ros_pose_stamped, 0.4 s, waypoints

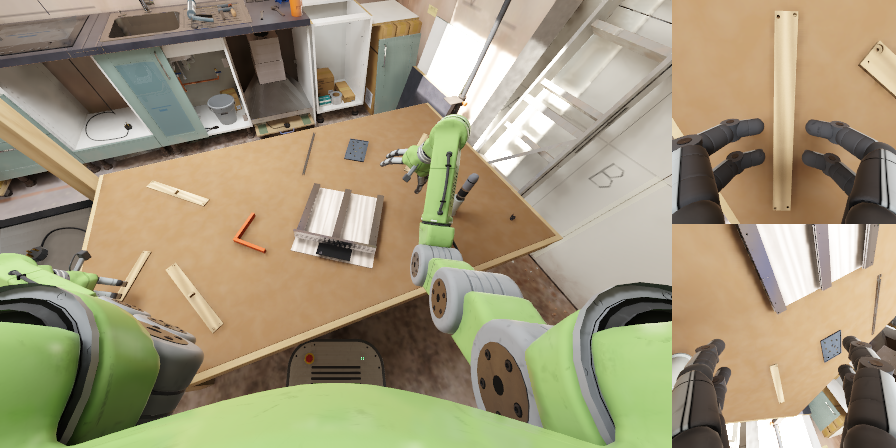R 662 -226 962, 40 15 -91, 50 79 35, 126, tips 18 -74 147, 18 74 147, -18 74 147, -18 -74 147. L 315 707 806, 17 -2 -98, -11 -99 1, 40, tips 18 28 131, 18 -28 130, -18 -28 130, -18 28 130. Base. Head 0 58. Camera 103 2 1535, 53 0 -85, 0 -100 0
right_pose: {position: {x: 0.6619, y: -0.2260, z: 0.9616}, orientation: {x: 0.294, y: 0.931, z: 0.133, w: 0.172}}
right_gripper: {position: 0.1261}
right_thumb: {thumb_x: 0.0184, thumb_y: -0.0740, thumb_z: 0.1466}
right_index: {index_x: 0.0184, index_y: 0.0739, index_z: 0.1466}
right_middle: {middle_x: -0.0184, middle_y: 0.0738, middle_z: 0.1467}
right_ring: {ring_x: -0.0184, ring_y: -0.0738, ring_z: 0.1467}
left_pose: {position: {x: 0.3155, y: 0.7065, z: 0.8065}, orientation: {x: 0.995, y: -0.055, z: 0.087, w: 0.008}}
left_gripper: {position: 0.0401}
left_thumb: {thumb_x: 0.0184, thumb_y: 0.0284, thumb_z: 0.1307}
left_index: {index_x: 0.0184, index_y: -0.0276, index_z: 0.1303}
left_middle: {middle_x: -0.0184, middle_y: -0.0277, middle_z: 0.1303}
left_ring: {ring_x: -0.0184, ring_y: 0.0277, ring_z: 0.1303}
base: {forward: 0.0000, left: 0.0000, turn_left: 0.000}
head: {pan: 0.000, tilt: 1.011}

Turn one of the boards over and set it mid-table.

right_pose: {position: {x: 0.6619, y: -0.2261, z: 0.9616}, orientation: {x: 0.294, y: 0.931, z: 0.133, w: 0.172}}
right_thumb: {thumb_x: 0.0184, thumb_y: -0.0738, thumb_z: 0.1467}
right_index: {index_x: 0.0184, index_y: 0.0736, index_z: 0.1467}
right_middle: {middle_x: -0.0184, middle_y: 0.0736, middle_z: 0.1467}
right_ring: {ring_x: -0.0184, ring_y: -0.0736, ring_z: 0.1467}
left_pose: {position: {x: 0.3152, y: 0.7065, z: 0.8040}, orientation: {x: 0.995, y: -0.055, z: 0.087, w: 0.008}}
left_gripper: {position: 0.0409}
left_thumb: {thumb_x: 0.0184, thumb_y: 0.0289, thumb_z: 0.1310}
left_index: {index_x: 0.0184, index_y: -0.0284, index_z: 0.1305}
left_middle: {middle_x: -0.0184, middle_y: -0.0285, middle_z: 0.1305}
left_ring: {ring_x: -0.0184, ring_y: 0.0284, ring_z: 0.1304}
base: {forward: -0.0001, left: -0.0001, turn_left: 0.000}
